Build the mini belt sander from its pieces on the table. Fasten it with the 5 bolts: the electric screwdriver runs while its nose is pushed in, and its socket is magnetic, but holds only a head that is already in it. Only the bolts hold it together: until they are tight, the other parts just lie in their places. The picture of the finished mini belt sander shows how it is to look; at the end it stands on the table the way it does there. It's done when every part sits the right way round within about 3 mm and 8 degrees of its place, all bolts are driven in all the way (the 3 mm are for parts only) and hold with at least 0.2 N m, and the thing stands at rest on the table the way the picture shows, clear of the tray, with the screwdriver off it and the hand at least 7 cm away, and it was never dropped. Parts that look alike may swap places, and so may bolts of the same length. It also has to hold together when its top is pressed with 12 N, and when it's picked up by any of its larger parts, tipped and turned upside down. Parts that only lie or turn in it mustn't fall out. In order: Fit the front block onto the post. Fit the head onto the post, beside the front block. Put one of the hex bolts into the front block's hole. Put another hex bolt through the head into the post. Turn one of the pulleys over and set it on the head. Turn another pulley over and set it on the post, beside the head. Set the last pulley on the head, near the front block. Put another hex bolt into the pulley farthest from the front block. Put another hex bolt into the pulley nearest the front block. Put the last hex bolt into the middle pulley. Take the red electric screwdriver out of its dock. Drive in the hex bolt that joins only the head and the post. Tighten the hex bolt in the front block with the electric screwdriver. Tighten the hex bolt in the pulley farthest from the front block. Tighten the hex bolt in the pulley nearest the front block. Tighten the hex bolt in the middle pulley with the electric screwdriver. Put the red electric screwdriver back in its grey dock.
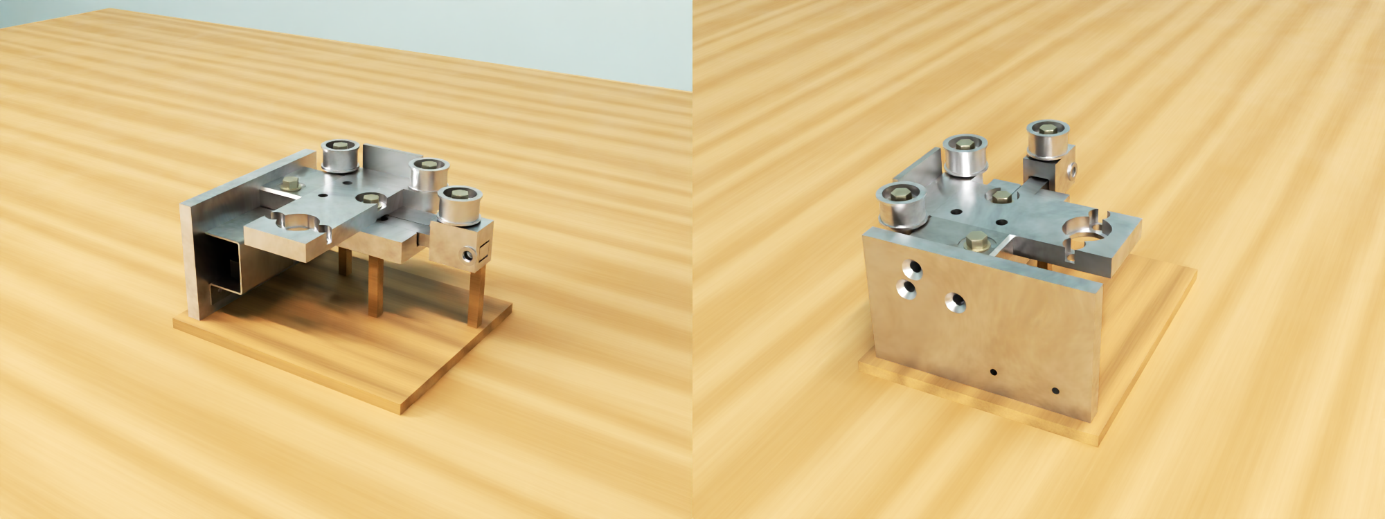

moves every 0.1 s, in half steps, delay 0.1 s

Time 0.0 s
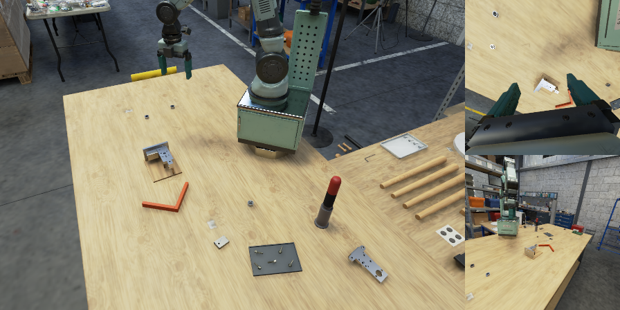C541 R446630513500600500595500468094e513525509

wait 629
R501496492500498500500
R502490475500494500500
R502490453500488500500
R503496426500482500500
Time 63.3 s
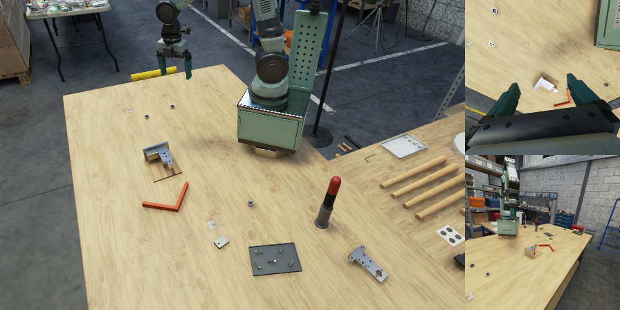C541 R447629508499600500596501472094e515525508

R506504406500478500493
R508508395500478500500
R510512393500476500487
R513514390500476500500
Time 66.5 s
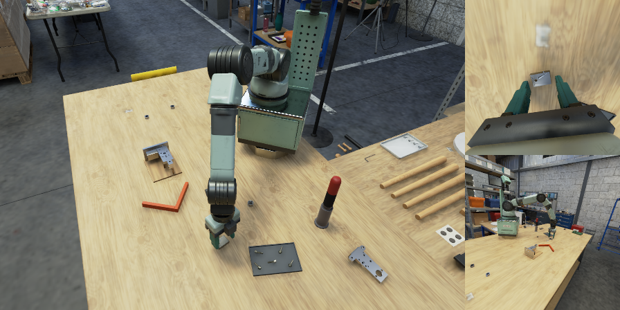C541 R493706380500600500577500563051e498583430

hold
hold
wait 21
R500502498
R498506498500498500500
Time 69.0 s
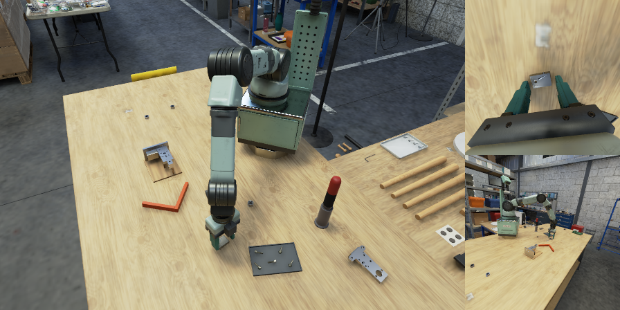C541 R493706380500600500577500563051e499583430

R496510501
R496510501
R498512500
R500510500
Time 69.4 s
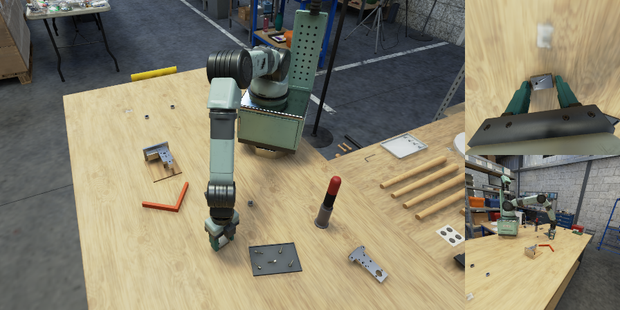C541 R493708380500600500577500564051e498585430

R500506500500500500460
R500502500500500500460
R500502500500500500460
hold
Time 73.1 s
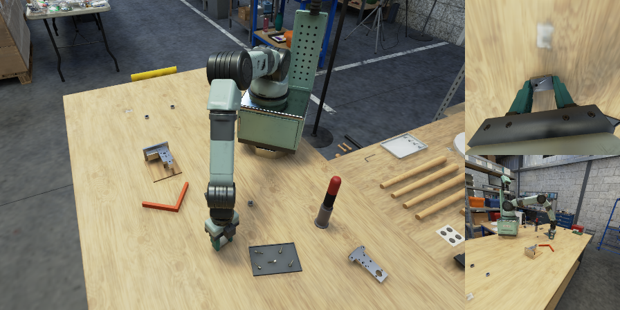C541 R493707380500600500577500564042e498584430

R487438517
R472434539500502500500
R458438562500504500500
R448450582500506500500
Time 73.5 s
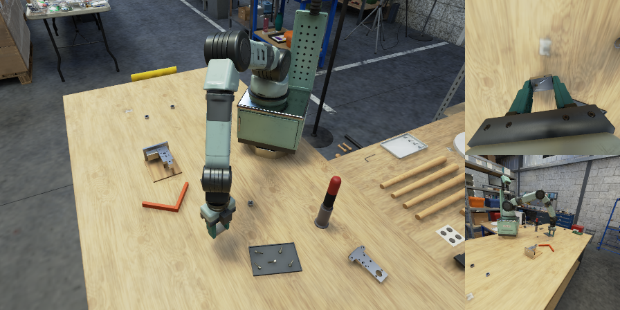C541 R488694388500600500578501563042e495571438

R443460593500506500500
R440472596500506500500
R437480594502504500500
R434484597502506500500
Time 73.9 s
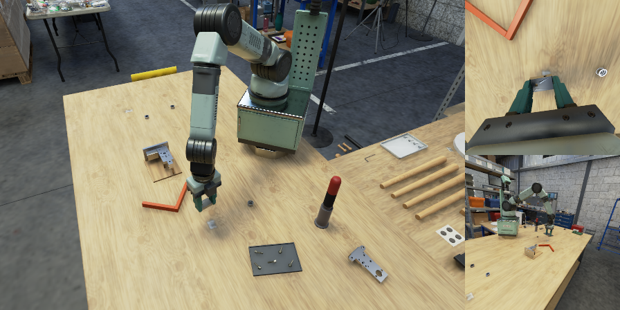C541 R475687407499600499580501560042e488561451

R437488594
R437492594500506500500
R437492594500506500500
R436494597502506500500
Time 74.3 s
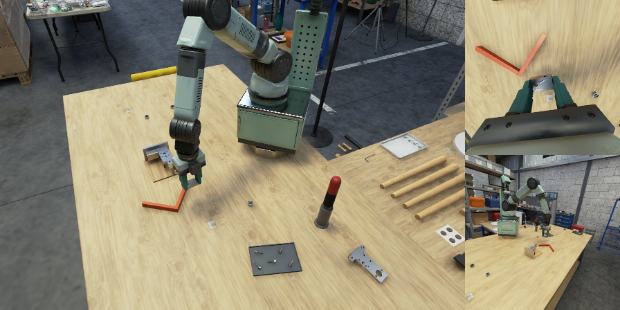C541 R463686427500600499582501557042e480556464

R436494597502506500500
R439496594500506500500
R438498596500506500500
R438502596500506500500
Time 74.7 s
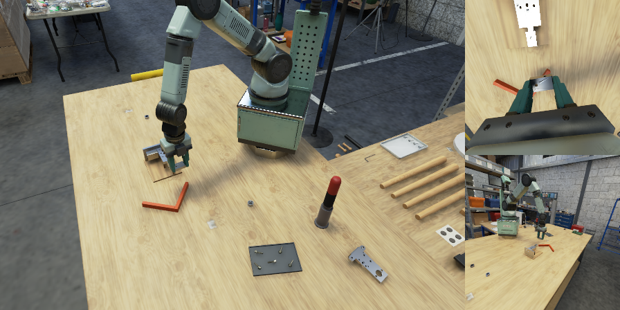C541 R450685447500600500585500553042e473554478

R438508596500506500500
R439510594500504500500
R441510594500504500500
R448512584500506500500
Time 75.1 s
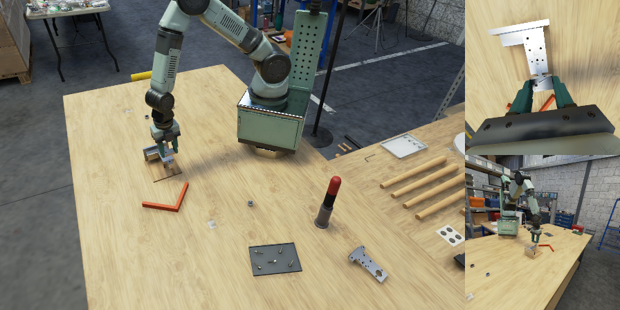C541 R437687468500600499587500550042e466556493

R455514569
R468516548502502502500
R479518532502502502500
R491512516
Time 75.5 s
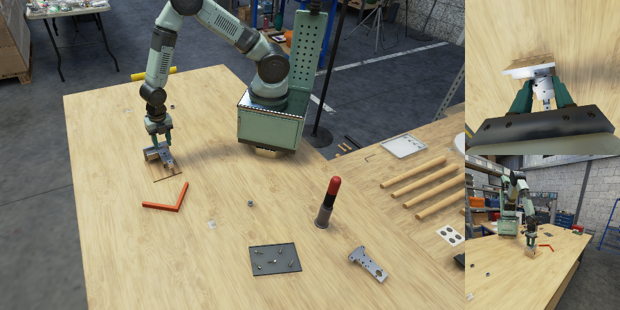C541 R430690479500600500588500548042e462559501

hold
hold
hold
hold
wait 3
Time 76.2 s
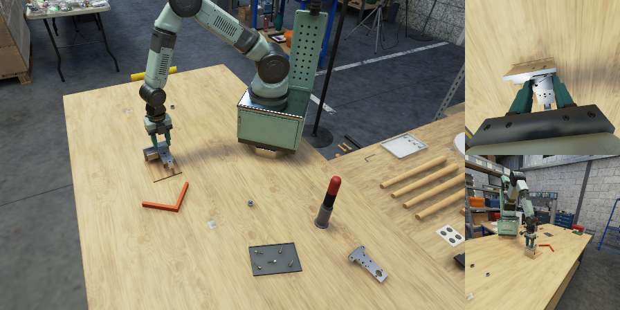C541 R430691480500600500588500548042e462560501

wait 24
R500502500
R500506498498500498500
R498510498
R498510498
R498510500
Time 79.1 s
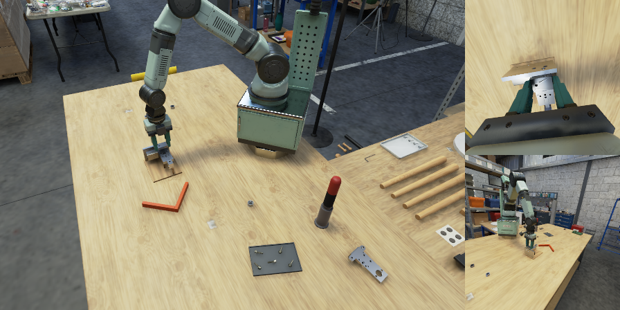C541 R429692479500600499588500548042e461562501

R498512502
R498510502
R500508500
R500508500
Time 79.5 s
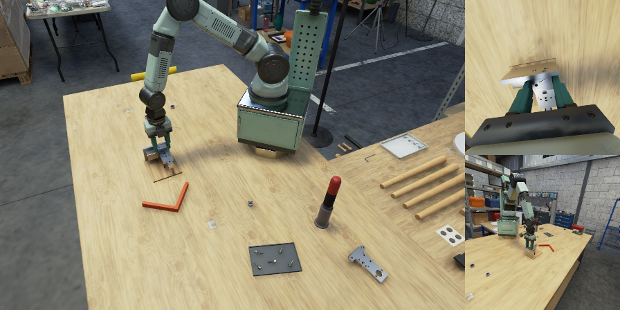C541 R429694480500600499588500548042e460563501

R500510500
R500508500
R500500500
hold
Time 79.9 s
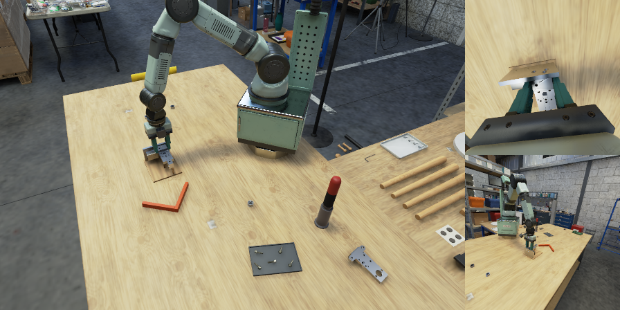C541 R429695480500600500588500548042e459564500

hold
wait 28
R500500500500500500514
R500500500500500500506
hold
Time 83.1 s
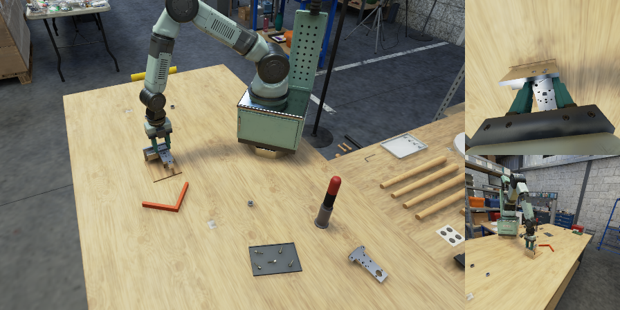C541 R429695480500600499588500548048e459564501

hold
hold
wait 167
R500490500
R500474500
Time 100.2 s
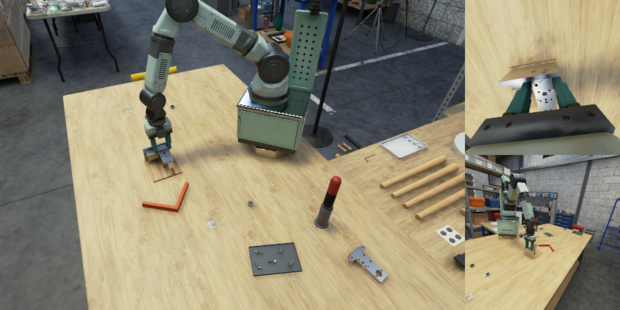C541 R429695480500600499588500548048e459563501

R506466489500506500500
R517468469500518500500
R532476450500528500500
R544482437500536500500
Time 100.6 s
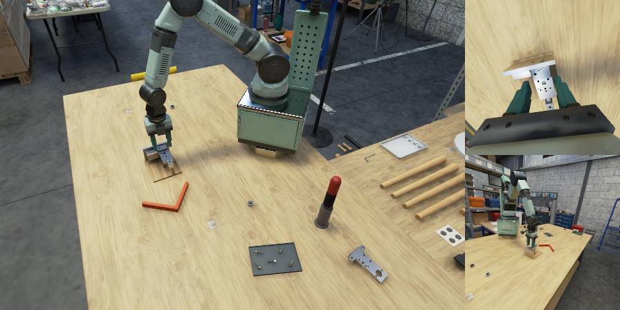C541 R432688474500600499593500537048e464558497

R548488429500540500500
R550492424500540500500
R552494424500538500500
R555496423500540500500
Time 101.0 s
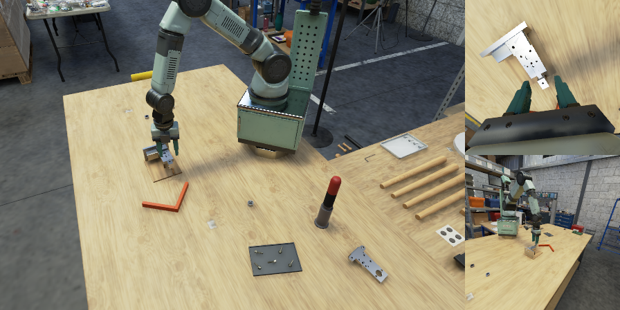C541 R443686459500600499600501510048e471555482

R558496425500540500500
R558496425500540500500
R560496426500540500500
R566498427500540498500
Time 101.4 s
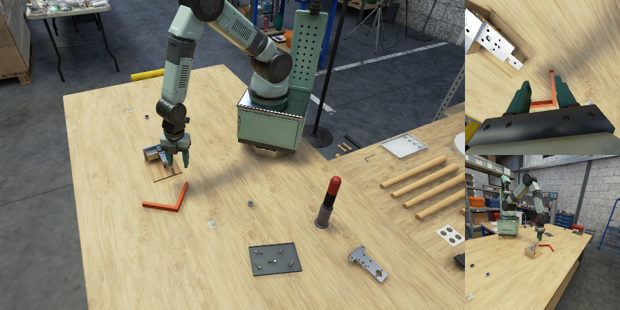C541 R455686443499600499598501480048e480553468

R569498429500540498500
R571500429500540500500
R571502431500540500500
R573500430500540500500
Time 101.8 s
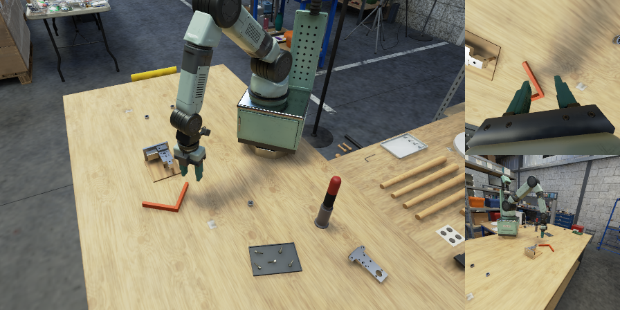C541 R469685428499600499588500453048e492553455

R571498433500540500500
R575500432500538500500
R578502434500540500500
R578500435500540500500
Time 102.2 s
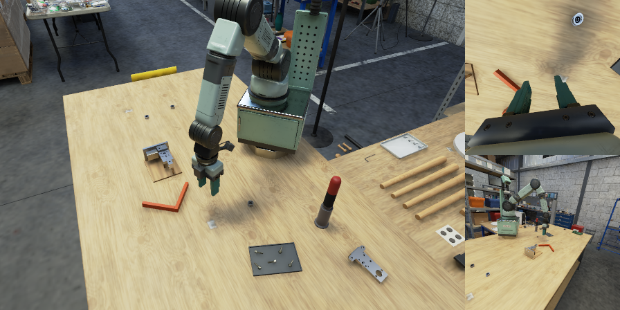C541 R484685414499600500571500430048e507555445

R584500434500540500500
R584502436500540500500
R585504440500540500500
R584502445500540500500
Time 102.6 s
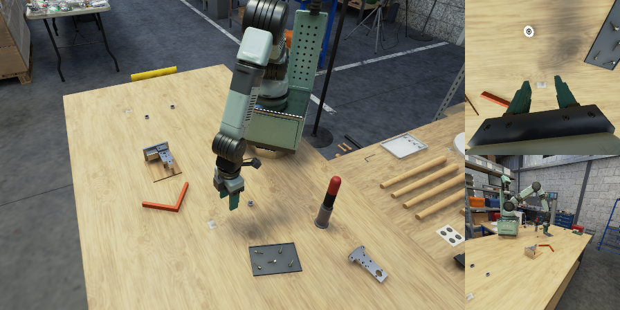C541 R502686400499600500548500412048e523557437

R592504443500540500500
R592506443498538500500
R594508445498538500500
R592508447500540500500
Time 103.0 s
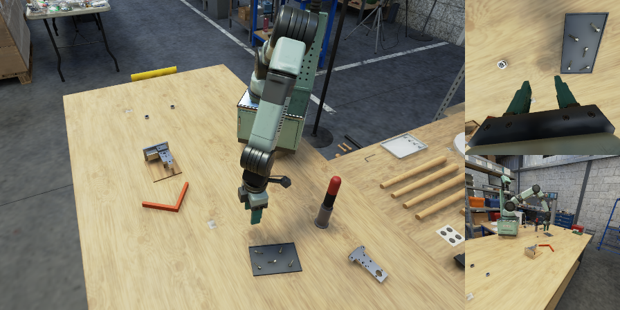C541 R521687388499600500521500402048e540562433

R597508450500540500500
R600506456500540500500
R601506460500540500500
R601510462498540500500
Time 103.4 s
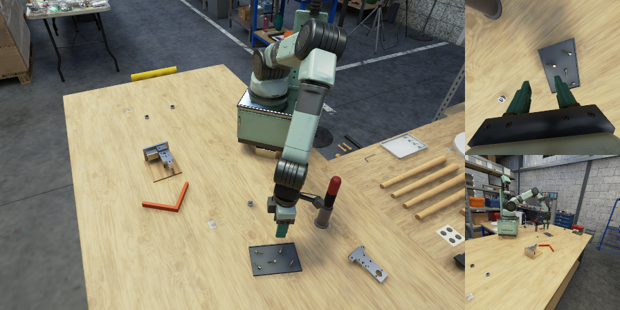C541 R541688378499600500492500400048e557569431

R603512462498540500500
R605510463500540498500
R602510468500540498500
R603512472498540500500
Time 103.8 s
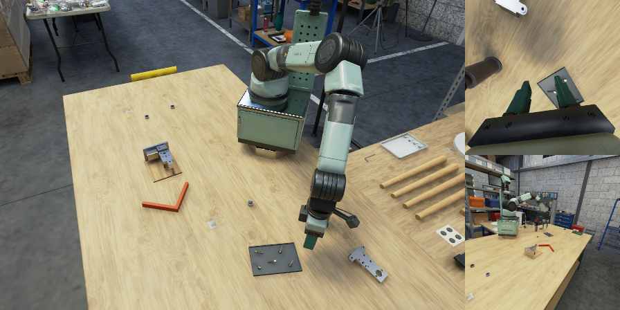C541 R563690371500600500463500407048e571579432

R603514476498540500500
R604516478500540500500
R602520478500540500500
R604526482500540500500
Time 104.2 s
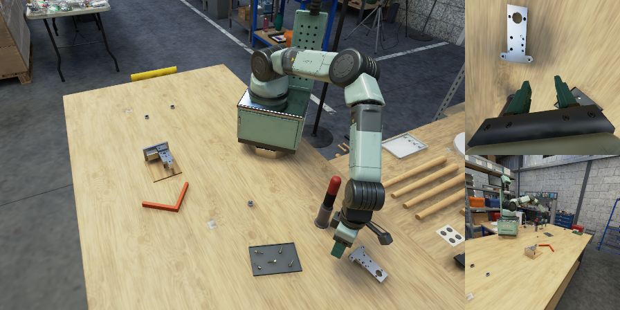C541 R585694365499600500438500422048e583590434

R589528484498534500500
R575532489498528500500
R554532493500522498500
R534528496500514498500
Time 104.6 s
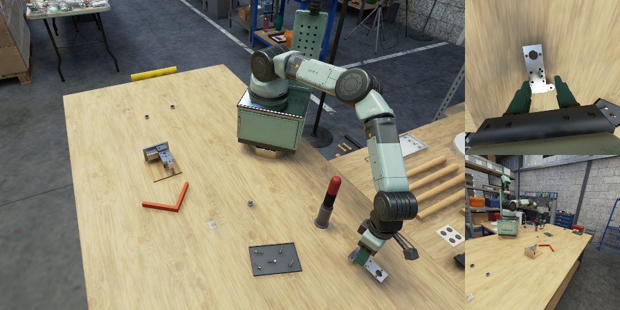C541 R601700363499600500423500436048e588603434

R515518495
hold
R500502500
hold
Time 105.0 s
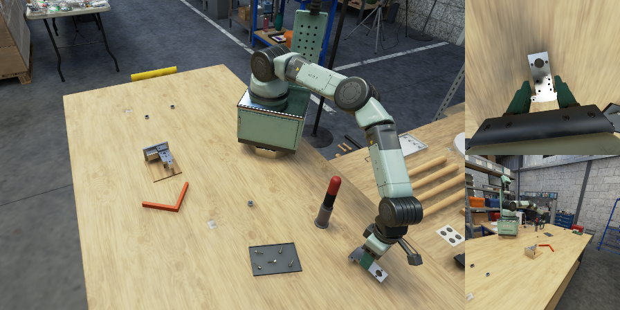C541 R603702362500600500421500438048e588606434

hold
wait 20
R498504500
R498508500
R498512500
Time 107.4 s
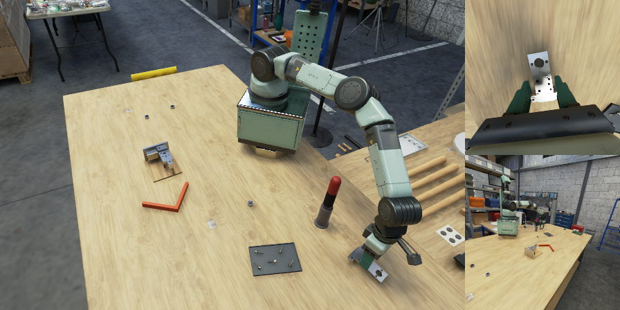C541 R602703363500600500421500438048e588606434

R498512500500502500500
R498512502
R500510500
R500510500
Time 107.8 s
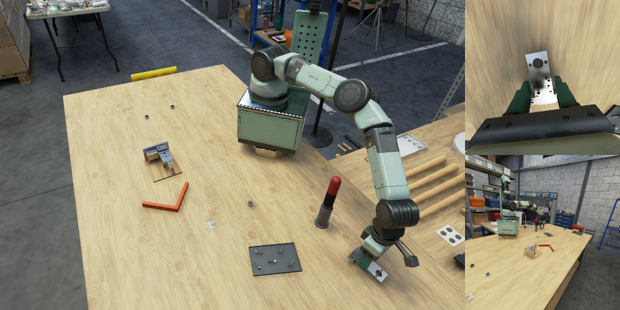C541 R602706363500600500421500439048e588608433

R500512500
R500512500
R500510500
R500506500500500500460
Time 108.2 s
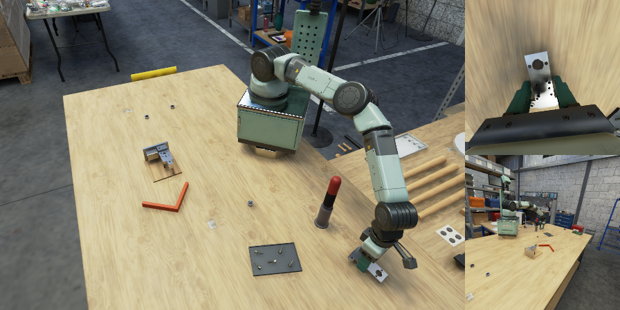C541 R602708363500600500421500439048e588610433

R500502500500500500460
R500500500500500500460
hold
R500500500500500500490
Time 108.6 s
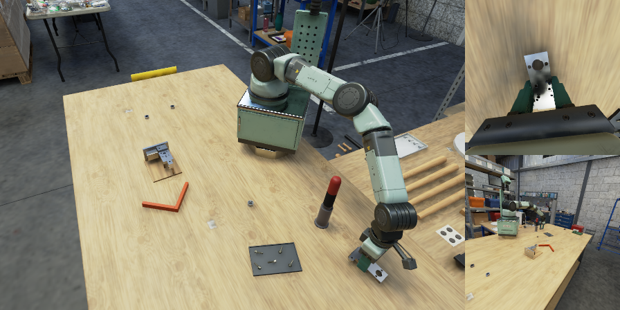C541 R602708363500600500421500439038e588610433

R500500500500500500490
R500500500500500500490
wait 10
Re486492490
hold
hold
hold
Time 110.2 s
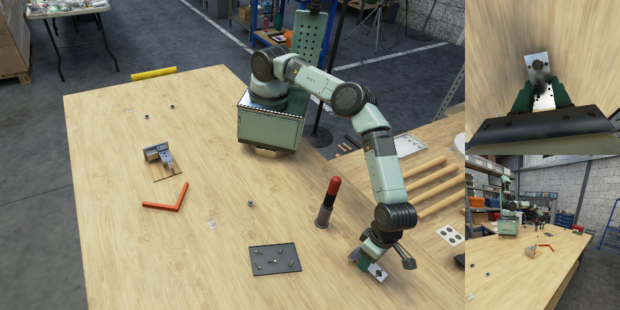C541 R602708363500600500421500439038e586609432

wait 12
R500488500
R498472500
R483454495500494500500
R462450490500488500500
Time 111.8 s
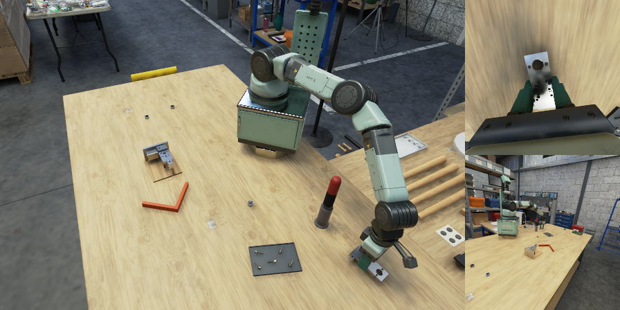C541 R602705363500600500421500439038e586604432

R434454481500480500500
R412468475502474500500
R396478474502468500500
R390484477500466500500
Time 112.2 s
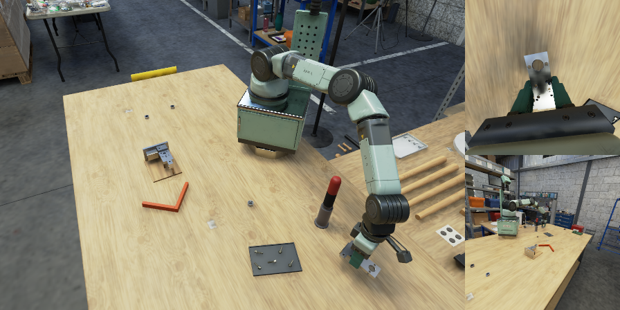C541 R587696359500600500432500427038e577596429

R391488483500466500500
R388490489500466502500
R389492493500466502500
R387494494500466500500
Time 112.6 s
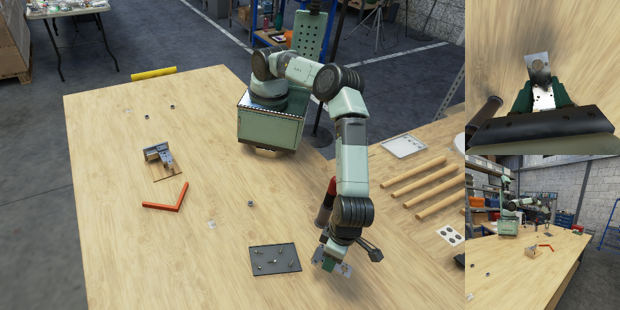C541 R564694356499600500452500412038e565591425

R388496497500466500500
R389496503500466500500
R384498508500464500500
R384500512500466500500
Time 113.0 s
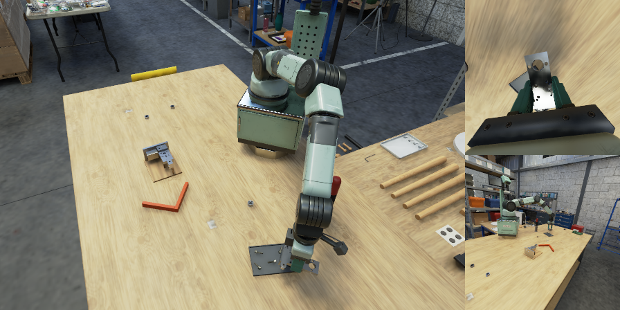C541 R540693356499600500475500403038e550587422

R389506517500466500500
R388508522500464500500
R391510527500464500500
R389510530500464500500
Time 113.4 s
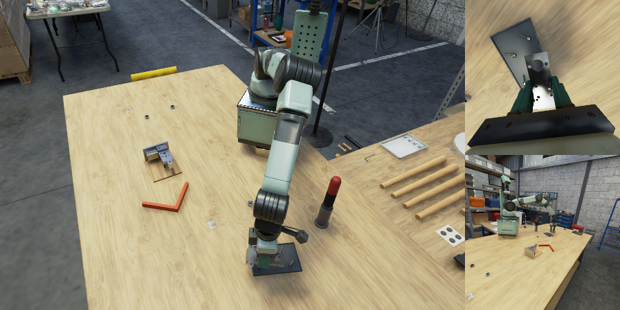C541 R517695360499600500501500400038e534585422

R392512535500466500500
R393516539500466500500
R403522539500466500500
R409528538500468500500
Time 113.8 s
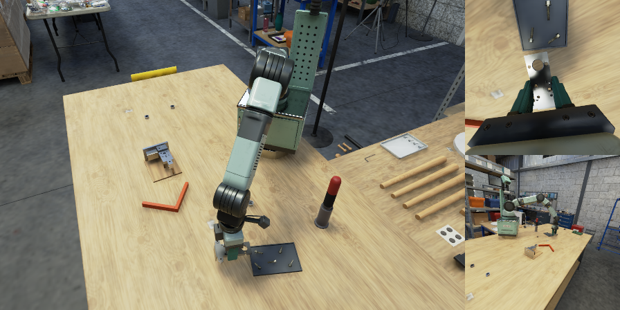C541 R495698368499600500525500403038e518584423

R427534533500474500500
R450536525500482500500
R476530514500490502500
R489522508
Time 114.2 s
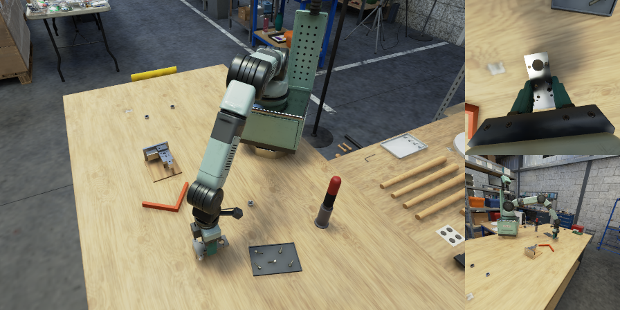C541 R481705374500600500541500409038e509588425

R498516502
R500510500500500500514
R500504500500500498510
hold
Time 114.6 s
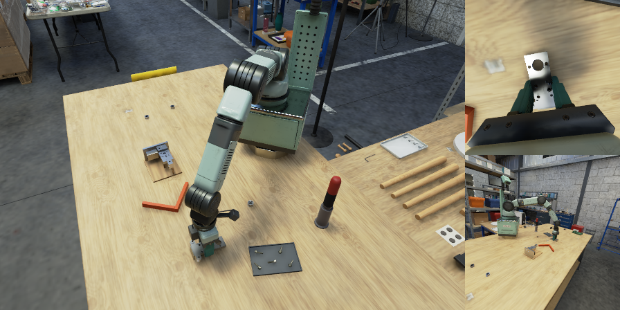C541 R481708375499600500542500409044e508590424

R500500500500500500500
R502500500
hold
hold
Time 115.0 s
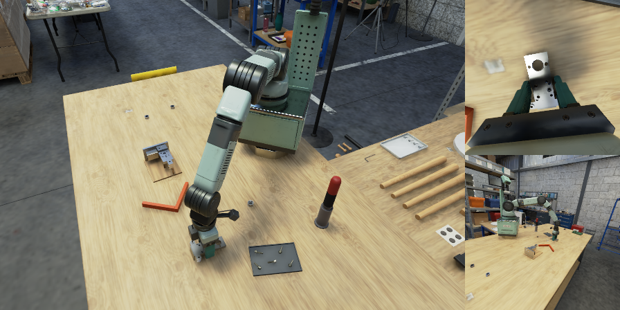C541 R481708375499600500542500409048e508590424

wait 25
R500498500497500505500
R500496500494500511500
R498496498491500520500
R496494499488500526500
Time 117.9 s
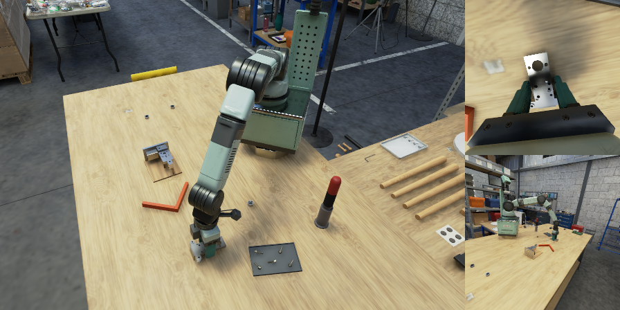C541 R480708375492600496542500409048e512588424

R498494498485500531500
R498494498484500533500
R498496498486500533500
R496496499486500533500
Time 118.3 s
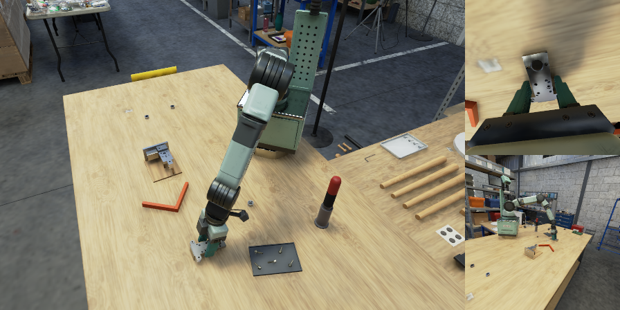C541 R480706375470594486543500409048e528586421

R496496499484500535500
R496496499484500535500
R498498498484500533500
R498498498485500529500
